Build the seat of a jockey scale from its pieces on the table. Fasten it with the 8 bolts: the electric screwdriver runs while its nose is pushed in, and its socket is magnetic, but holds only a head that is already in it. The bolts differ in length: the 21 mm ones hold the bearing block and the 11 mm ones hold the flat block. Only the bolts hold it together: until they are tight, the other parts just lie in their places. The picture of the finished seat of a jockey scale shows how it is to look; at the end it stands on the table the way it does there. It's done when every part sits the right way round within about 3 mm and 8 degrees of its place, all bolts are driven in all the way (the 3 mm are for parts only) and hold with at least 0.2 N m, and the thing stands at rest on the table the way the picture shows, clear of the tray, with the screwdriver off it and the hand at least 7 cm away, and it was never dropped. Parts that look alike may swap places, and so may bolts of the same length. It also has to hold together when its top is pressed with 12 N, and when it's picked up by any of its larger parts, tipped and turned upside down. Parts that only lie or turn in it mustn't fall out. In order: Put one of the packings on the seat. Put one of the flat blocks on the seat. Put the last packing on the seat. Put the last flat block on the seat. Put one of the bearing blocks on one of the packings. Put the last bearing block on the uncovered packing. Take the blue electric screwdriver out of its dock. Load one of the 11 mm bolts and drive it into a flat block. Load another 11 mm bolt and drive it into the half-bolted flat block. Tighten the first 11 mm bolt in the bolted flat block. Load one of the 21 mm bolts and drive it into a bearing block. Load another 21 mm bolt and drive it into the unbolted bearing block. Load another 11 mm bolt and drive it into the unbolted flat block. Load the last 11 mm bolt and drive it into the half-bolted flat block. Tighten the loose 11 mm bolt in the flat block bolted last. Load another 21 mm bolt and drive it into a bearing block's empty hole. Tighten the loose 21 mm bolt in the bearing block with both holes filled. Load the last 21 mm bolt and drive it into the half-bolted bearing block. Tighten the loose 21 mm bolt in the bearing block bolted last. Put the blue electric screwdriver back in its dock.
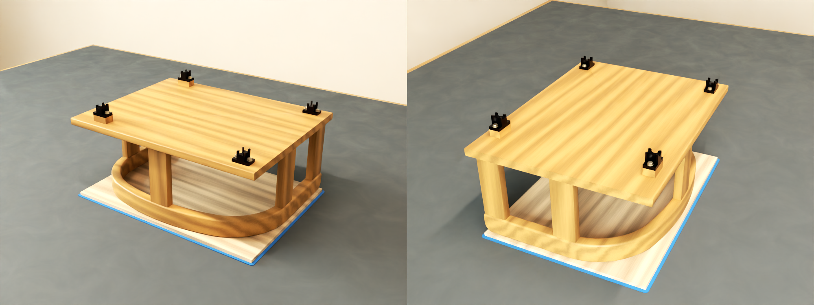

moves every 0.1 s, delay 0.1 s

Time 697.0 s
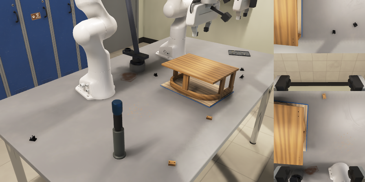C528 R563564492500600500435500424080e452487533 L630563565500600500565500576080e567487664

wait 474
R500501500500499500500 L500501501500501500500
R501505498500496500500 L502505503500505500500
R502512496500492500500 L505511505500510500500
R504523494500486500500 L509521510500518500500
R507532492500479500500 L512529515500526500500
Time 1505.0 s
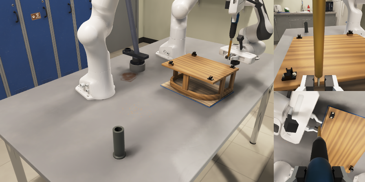C528 R618564552502600498450500413034e499503529 L617612552417500444444500583014e628517647

R493495504 L509501506
R487493509 L514500510500500498500
R478494517 L521499517500500493500
R469495522 L526496523499501486500
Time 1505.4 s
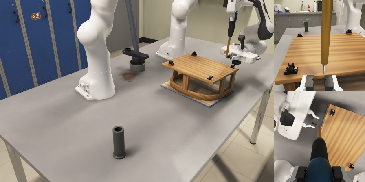C528 R615562554503600498450500413034e496501529 L620612554417501444444501583014e628517648

R462495527 L530493529499502476500
R459496528 L530492532500504468540
R458497529 L532491535501507462540
R459498528 L533491537502510460540
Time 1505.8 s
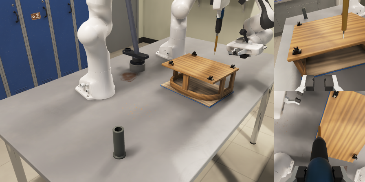C528 R600561564503600499450500413034e484494533 L632610565420526446449519584014e619507652

R463497526 L533489538503513459540
R468497522 L533489539504516460539
R477497516 L533489538506519461500
R485498510 L534490538508520462500
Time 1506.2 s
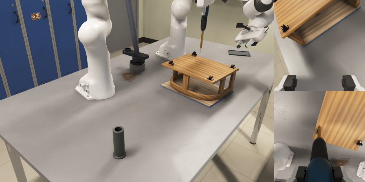C528 R585560576503600498450500413034e471490537 L646606581440568459482538591069e600495655

R493498505 L533489538510522463500
L534488538512522465500
L531488534513521470500
L526490529513519476500
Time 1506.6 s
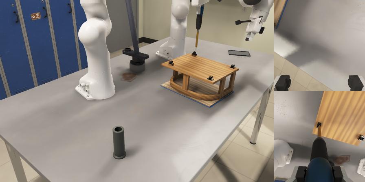C528 R581560578503600498450500413034e468489538 L661601597475595483528524593080e585490656

L518494521510514483500
L511497513506508489500
L504499506503503495500
L501499502502501498500
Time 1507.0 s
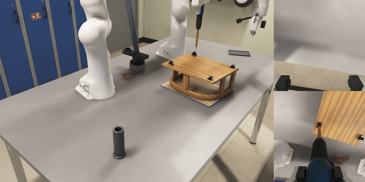C528 R581560578503600498450500413034e468489538 L669598607498600499550502586080e579489657

L500500500
hold
hold
hold
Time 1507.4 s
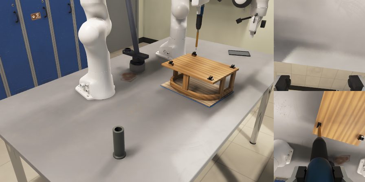C528 R581560578503600498450500413034e468489538 L670598607500600500551500586080e579488657

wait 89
R500501500
R500503499
R500506499
R500507499
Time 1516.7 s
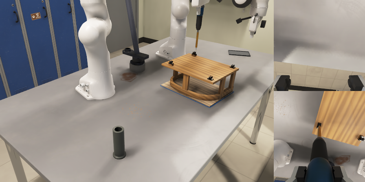C528 R581561578503600498450500413034e468489538 L670598607500600500551500586080e579488657

R500507500
R500504500
R500503500
hold
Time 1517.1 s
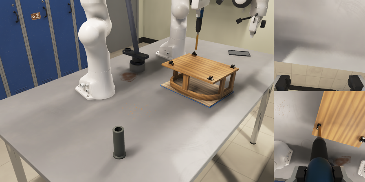C528 R581563578503600498450500413034e469489538 L670598607500600500551500586080e579488657

R500502500
hold
R500502500
R500502500
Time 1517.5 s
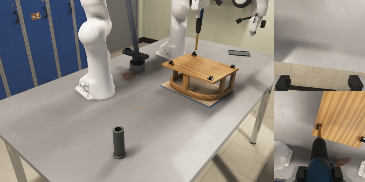C528 R581564578503600498450500413034e469489538 L670598607500600500551500586080e579488657

R500502500
R500501500
R500501500
hold
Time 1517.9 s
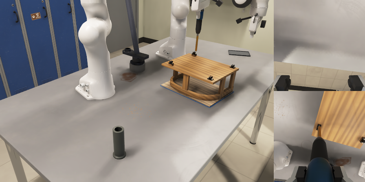C528 R581565578503600498450500413034e469490538 L670598607500600500551500586080e579488657

hold
hold
hold
hold
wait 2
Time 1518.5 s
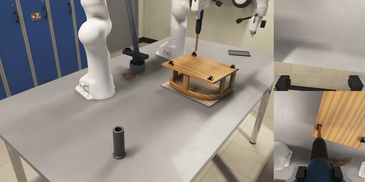C528 R581566578503600498450500413034e469490538 L670598607500600500551500586080e579488657

hold
R500501500
R499502501
R499502501
R500500500
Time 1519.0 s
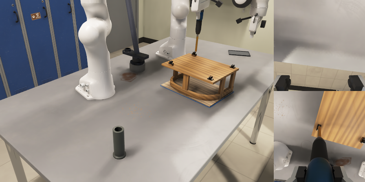C528 R581566578502600498450500413034e469490538 L670598607500600500551500586080e579488657

hold
hold
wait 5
R500500500
R500501500
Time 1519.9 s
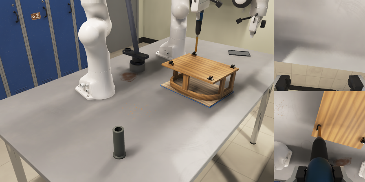C528 R581567578503600498450500413034e469490538 L670598607500600500551500586080e579488657

R500502500
R500503500
R500503500
R500502500
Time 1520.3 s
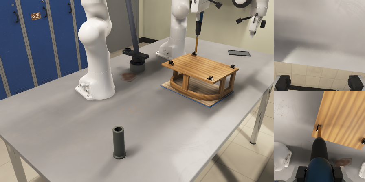C528 R581568578503600499450500413034e470490537 L670598607500600500551500586080e579488657

R500501500
R500501500
hold
hold
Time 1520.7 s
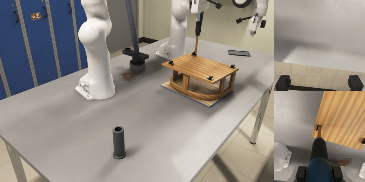C528 R581568578503600498450500413034e470490537 L670598607500600500551500586080e579488657

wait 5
R500500500
R500499500
R500498500
hold
hold
R500500500
R500501500
hold
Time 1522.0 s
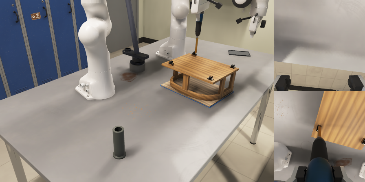C528 R581568578503600498450500413034e470490537 L670598607500600500551500586080e579488657

R500501500
hold
hold
hold
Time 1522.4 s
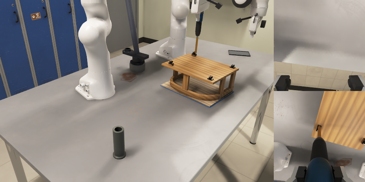C528 R581568578503600498450500413034e470490537 L670598607500600500551500586080e579488657

hold
hold
hold
hold
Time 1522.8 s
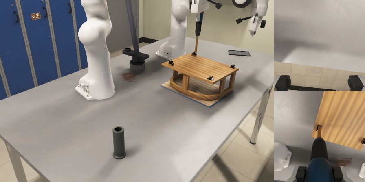C528 R581568578503600498450500413034e470490537 L670598607500600500551500586080e579488657

R500502500
R500504500
hold
R500504500
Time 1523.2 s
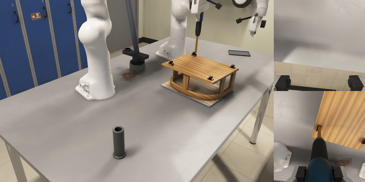C528 R581569578502600498450500413034e470490537 L670598607500600500551500586080e579488657

hold
hold
hold
hold
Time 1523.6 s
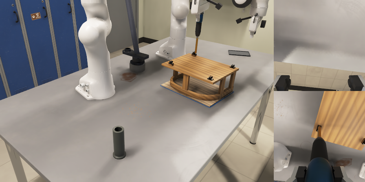C528 R581569578502600498450500413034e470490537 L670598607500600500551500586080e579488657

hold
hold
R500504500
hold
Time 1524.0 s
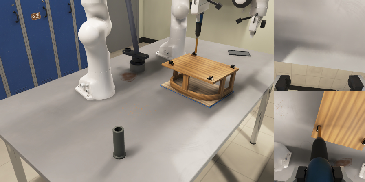C528 R581569578502600498450500413034e470490537 L670598607500600500551500586080e579488657

hold
hold
hold
hold
